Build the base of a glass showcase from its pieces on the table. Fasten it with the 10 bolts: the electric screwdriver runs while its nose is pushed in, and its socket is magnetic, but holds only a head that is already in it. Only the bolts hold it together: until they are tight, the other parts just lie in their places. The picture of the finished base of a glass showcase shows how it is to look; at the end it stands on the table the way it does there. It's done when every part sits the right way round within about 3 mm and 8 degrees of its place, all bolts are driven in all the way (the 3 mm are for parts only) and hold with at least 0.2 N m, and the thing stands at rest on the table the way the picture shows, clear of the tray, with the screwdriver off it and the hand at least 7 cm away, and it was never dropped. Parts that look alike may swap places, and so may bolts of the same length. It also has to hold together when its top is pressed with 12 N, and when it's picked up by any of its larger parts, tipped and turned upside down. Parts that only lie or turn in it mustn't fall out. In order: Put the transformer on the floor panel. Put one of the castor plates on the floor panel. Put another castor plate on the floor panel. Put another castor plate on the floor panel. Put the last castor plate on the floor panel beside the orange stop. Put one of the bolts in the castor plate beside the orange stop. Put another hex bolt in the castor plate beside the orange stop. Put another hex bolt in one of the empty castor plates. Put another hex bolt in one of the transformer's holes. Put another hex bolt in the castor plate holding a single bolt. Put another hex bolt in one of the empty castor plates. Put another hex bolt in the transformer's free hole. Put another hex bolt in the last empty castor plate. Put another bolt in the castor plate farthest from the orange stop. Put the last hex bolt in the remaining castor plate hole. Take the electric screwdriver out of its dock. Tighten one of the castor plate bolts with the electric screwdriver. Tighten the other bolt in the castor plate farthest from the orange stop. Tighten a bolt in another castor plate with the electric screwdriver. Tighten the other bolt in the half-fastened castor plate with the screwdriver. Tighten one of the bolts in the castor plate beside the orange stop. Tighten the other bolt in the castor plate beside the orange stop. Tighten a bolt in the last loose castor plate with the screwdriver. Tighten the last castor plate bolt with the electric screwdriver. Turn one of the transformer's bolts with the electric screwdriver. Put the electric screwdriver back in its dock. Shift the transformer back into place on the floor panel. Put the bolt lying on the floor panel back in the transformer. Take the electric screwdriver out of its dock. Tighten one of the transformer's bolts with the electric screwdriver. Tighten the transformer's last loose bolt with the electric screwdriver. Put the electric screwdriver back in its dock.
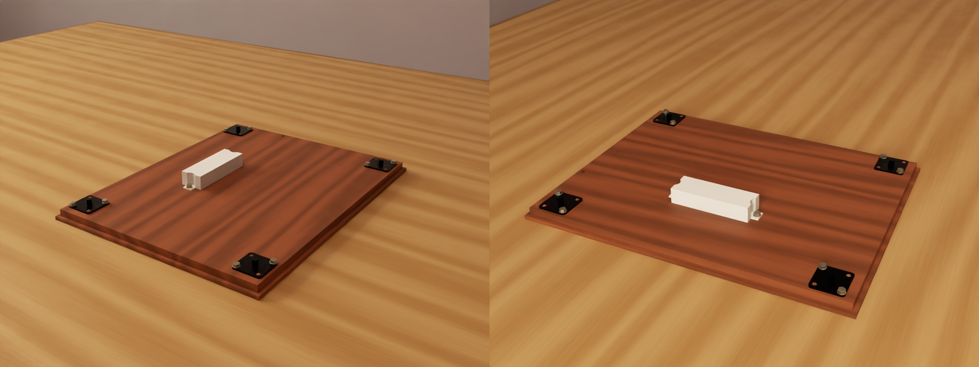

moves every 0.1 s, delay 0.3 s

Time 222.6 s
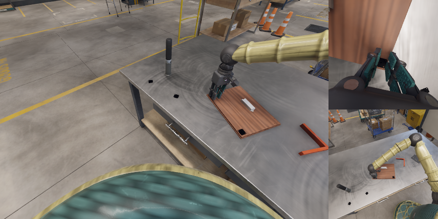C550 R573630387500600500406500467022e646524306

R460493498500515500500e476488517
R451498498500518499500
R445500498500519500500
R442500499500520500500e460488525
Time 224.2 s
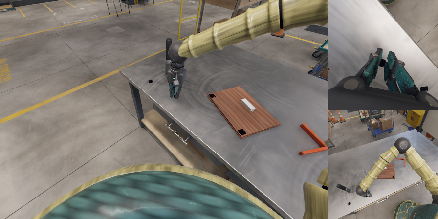C550 R516628386500600499407500538016e603509328

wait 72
R500500501
R501501503
R502505505
R502509507e501510505
R502512506
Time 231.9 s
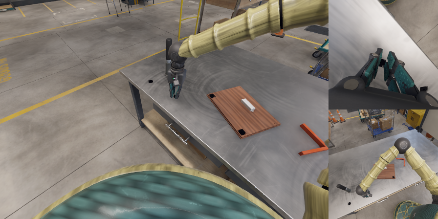C550 R516628386500600499407500538016e603509329

R502513504
R501512502
R500511500
R499509500
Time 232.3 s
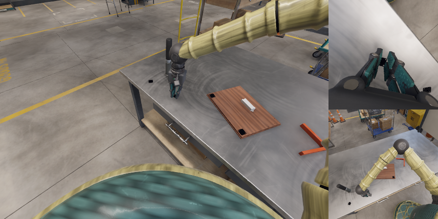C550 R517631389500600499407500538016e603513330

R499505500
hold
R500501500
R500501500499500500490
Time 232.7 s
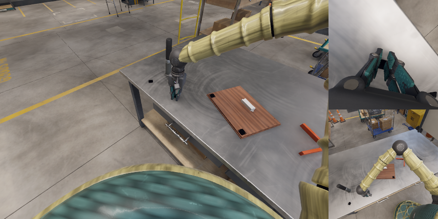C550 R518636389500600499407500538016e602515332

hold
hold
hold
hold
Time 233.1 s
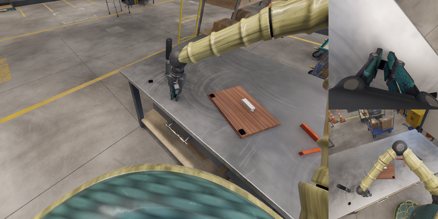C550 R518636389500600499407500538016e602515332

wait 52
R500499500
R500497500
R500491500
R500483500
R503479500500503500500
R508479502500506499500e508490491
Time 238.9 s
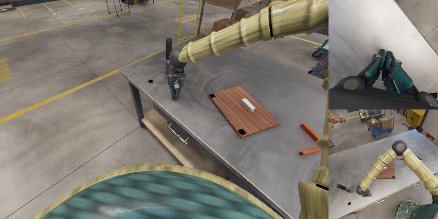C550 R518636389500600499407500538005e602515332

R516484504500512500500
R525492506500519500500
R532497507500524500500
R537498508500527500500
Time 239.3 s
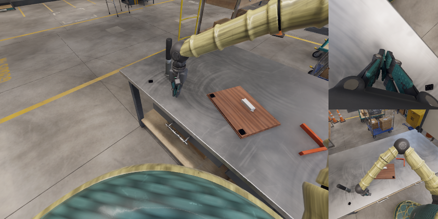C550 R519628390500600499409501542005e604511329

R540499509500530500500e516494487
R541499510500531499500
R540499510500530499500
R539499510500530499500
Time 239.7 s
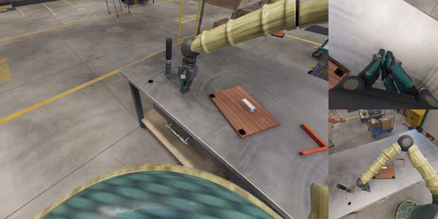C550 R532626393499600499428500570005e610507324

R541499510500531500500e512496490
R543500511500530500500
R544501511500530500500
R544500512500530499500
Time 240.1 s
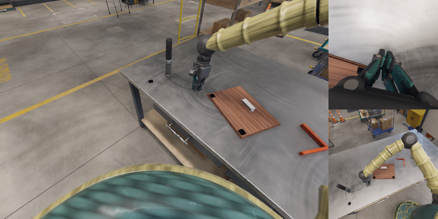C550 R550626397500600499467501594005e615504319

R544498512500530499500e509498492
R545498512500530499500
R546500511500531500500
R545500511500530499500
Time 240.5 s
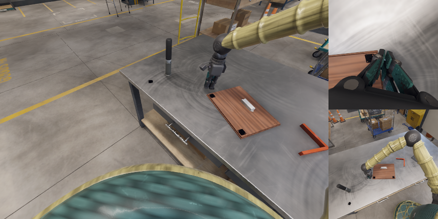C550 R569626402499600499512501599005e620503314

R546500510500530499500
R546500510500530499500e508502496
R545502509500529500500
R543506508500528500500
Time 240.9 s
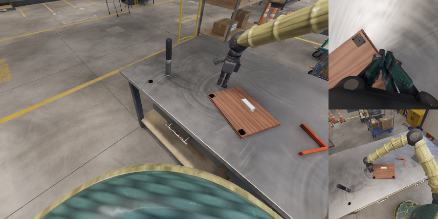C550 R589626407499600499555501583005e623503312

R536508507500524499500
R528508506501519499500
R517505503501512499500
R509502501500506499500
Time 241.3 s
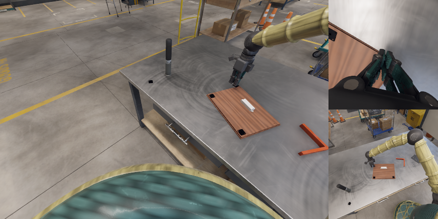C550 R608627411498600499586502552005e626505311

R503500501500502499500
hold
hold
R499499499500500500500
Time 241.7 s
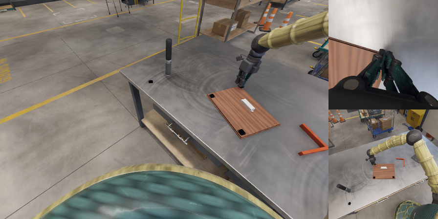C550 R617630413499600500594501533005e626507312

hold
hold
hold
R500500500
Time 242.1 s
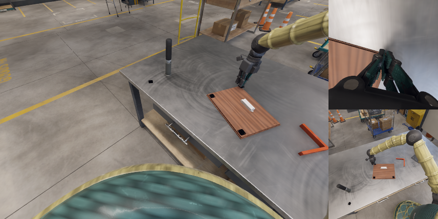C550 R617630413499600500594501533005e626507312

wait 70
R500501499
R500504499
R499506499
R499507499
R500507499
R500506500
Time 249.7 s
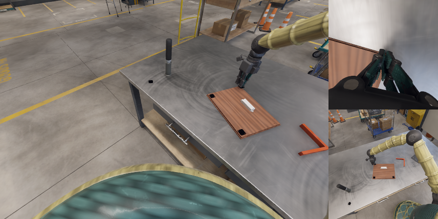C550 R617631412499600500594501533005e627507312

R500505500
R499503500
hold
hold
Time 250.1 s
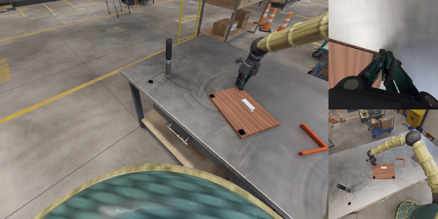C550 R617634412499600500594501533005e626508313

hold
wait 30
R500501500500500500516
hold
hold
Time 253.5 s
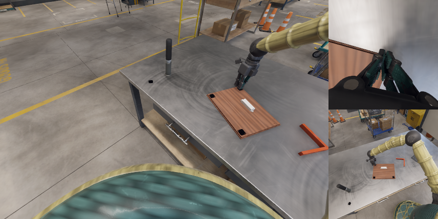C550 R617634412499600500594501533005e626508314

hold
hold
hold
hold
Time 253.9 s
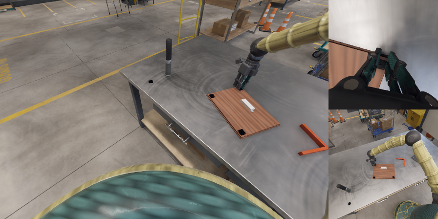C550 R617634412500600500594501533022e626508314

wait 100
R499500500
R499497500
R499489500
R499475499e502491490
R499464499
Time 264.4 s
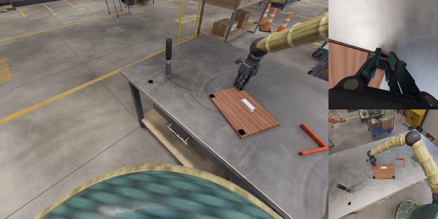C550 R618634412500600500594501533022e626508313

R499457500
R499454501
R499454501
R499455500500499500500e499485487
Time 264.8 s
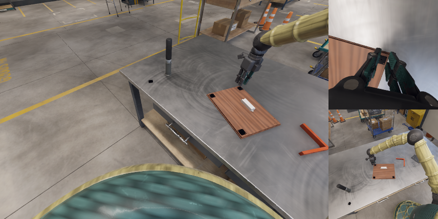C550 R617624412499600500594501533022e627504310

R497456501499498500500
R491460502499495500494
R482469503500490500500
R470480502500484500500
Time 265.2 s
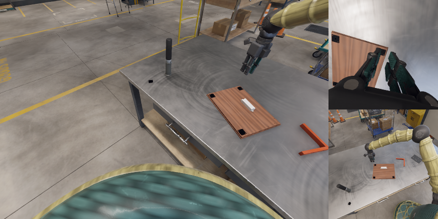C550 R617605412499600500594500533022e626496303

R459491503500478500500e493498505
R451497503500473500500
R447499504500470500500
R446499503500469500500e488504513
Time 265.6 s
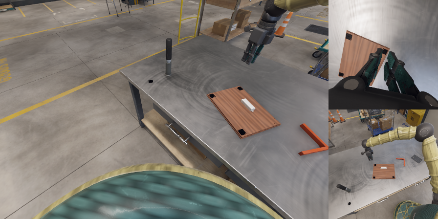C550 R610591413499600500588501547016e623491301

R445501502500470500500
R446502502500470500500
R447501503500469500500e488507516
R448500502500470501500
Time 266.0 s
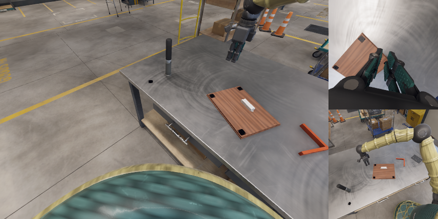C550 R588590415500600500561500580016e618492306

R450501502500470501500
R450501501500470500500
R450500502500470500500
R450499502500470501500e484511518
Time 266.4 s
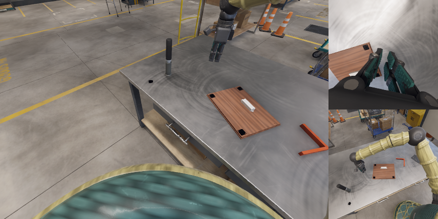C550 R565591415500600499519500598016e612494312

R450500502500470501500
R450500503500469501500
R451500502500470500500
R453499501500470500500e480513517
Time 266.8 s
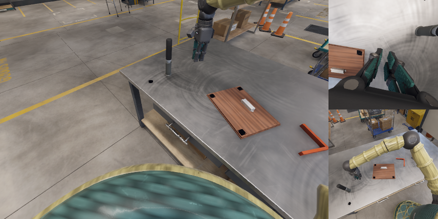C550 R543591416500600499473501596016e604498319

R453500501500470500500
R453501503500470501500
R453500504500470501500
R453500504500469501500
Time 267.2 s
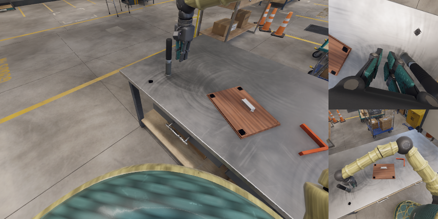C550 R522591417501600499433501574016e594502327

R455500504500469500500e473517517
R456503505501471500500
R460511505501473500500
R466520504500478501500
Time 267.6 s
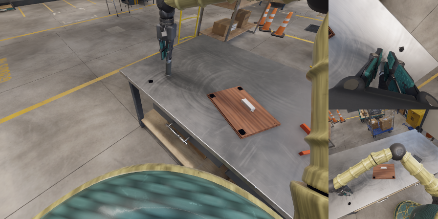C550 R501590419500600499407501536016e583508334

R475529503500484501500
R485537502501490500500e492522512
R493541500501495500500
R498542499
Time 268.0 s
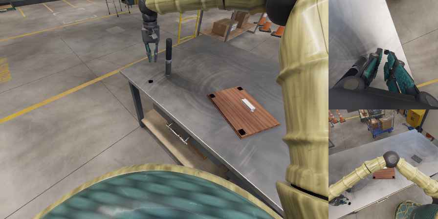C550 R484595421501600499400501497016e571516341

R500542500
R500538500
R500533499e501518506
R500523499
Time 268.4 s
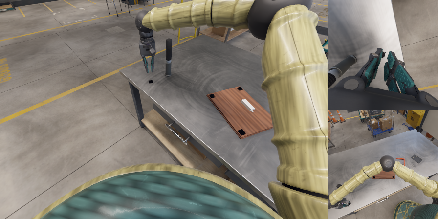C550 R480613421501600499401501487016e568525345

R500513499
R499505500
R500501500500499500500
R500500500
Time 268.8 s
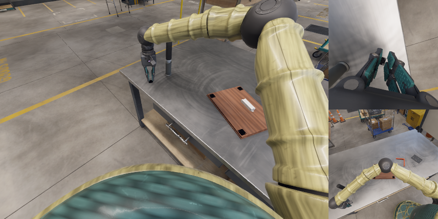C550 R480627421501600499401500487016e568532348

hold
hold
hold
hold
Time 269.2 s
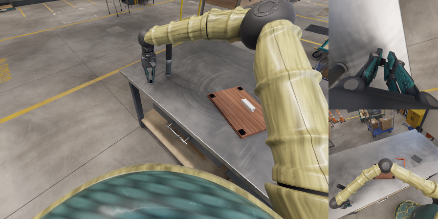C550 R480628421500600499401500486016e568533348

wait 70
R500500500
R500501502
R499504504
R498507507
R499510507
